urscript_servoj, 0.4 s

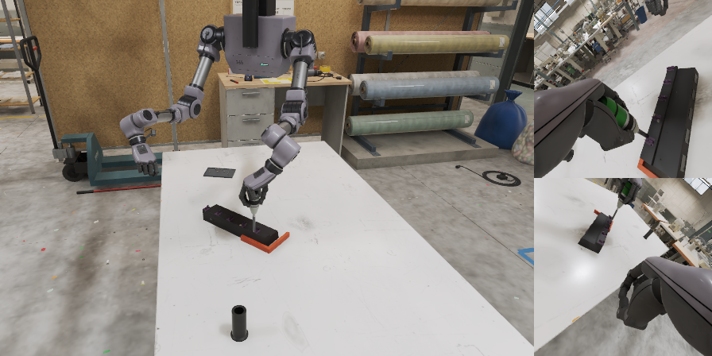R joints 28 6 73 38 -83 -60, 582 -228 143, 0 0 -100, 50 87 0, 0, tips 15 41 108, 21 50 109, 5 44 70, -11 41 62, -27 38 56. L joints 43 9 54 40 -79 -61, 647 260 176, -1 -2 -100, -57 82 -1, 29, tips 14 -24 124, 22 -68 125, 5 -68 125, -12 -43 56, -28 -40 51. Torso joints 563. Base. Camera 1667 714 831, -83 -33 -45, -38 93 2
servoj([0.4946, 0.1096, 1.2771, 0.6625, -1.4514, -1.0529]) # right
rq_move(255) # right
set_thumb([0.015, 0.041, 0.108]) # right
set_index([0.021, 0.050, 0.109]) # right
set_middle([0.005, 0.044, 0.070]) # right
set_ring([-0.011, 0.041, 0.062]) # right
set_little([-0.027, 0.038, 0.056]) # right
servoj([0.7426, 0.1510, 0.9481, 0.6905, -1.3737, -1.0635]) # left
rq_move(178) # left
set_thumb([0.014, -0.024, 0.124]) # left
set_index([0.022, -0.068, 0.125]) # left
set_middle([0.005, -0.068, 0.125]) # left
set_ring([-0.012, -0.043, 0.056]) # left
set_little([-0.028, -0.040, 0.051]) # left
set_torso([0.563])
set_base([0.000, 0.000, 0.0000])

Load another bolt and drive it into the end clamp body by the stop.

servoj([0.4951, 0.1091, 1.2761, 0.6624, -1.4509, -1.0531]) # right
set_thumb([0.015, 0.042, 0.108]) # right
set_index([0.021, 0.049, 0.109]) # right
set_little([-0.027, 0.039, 0.055]) # right
servoj([0.7531, 0.1494, 0.9324, 0.6882, -1.3700, -1.0675]) # left
rq_move(219) # left
set_thumb([0.019, -0.053, 0.114]) # left
set_index([0.022, -0.053, 0.122]) # left
set_middle([0.004, -0.053, 0.120]) # left
